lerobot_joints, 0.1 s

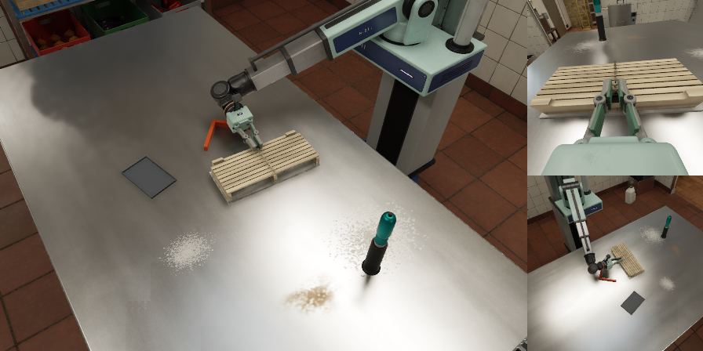R joints 17 69 107 107 78 -97 70, 675 37 60, 11 98 -16, 99 -12 -4, 10. Torso joints 605. Base. Camera 1202 821 987, -38 -54 -75, -82 58 0
{"j1.pos": 17.4, "j2.pos": 69.2, "j3.pos": 106.6, "j4.pos": 106.7, "j5.pos": 77.9, "j6.pos": -97.3, "j7.pos": 70.0, "grip.pos": 10, "t1.pos": 605.0, "forward.pos": 0.0, "left.pos": 0.0, "turn_left.pos": 0.0}

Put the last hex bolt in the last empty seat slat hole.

{"j1.pos": 17.4, "j2.pos": 69.3, "j3.pos": 106.6, "j4.pos": 106.6, "j5.pos": 77.9, "j6.pos": -97.3, "j7.pos": 70.0, "grip.pos": 13, "t1.pos": 605.0, "forward.pos": 0.0, "left.pos": 0.0, "turn_left.pos": 0.0}
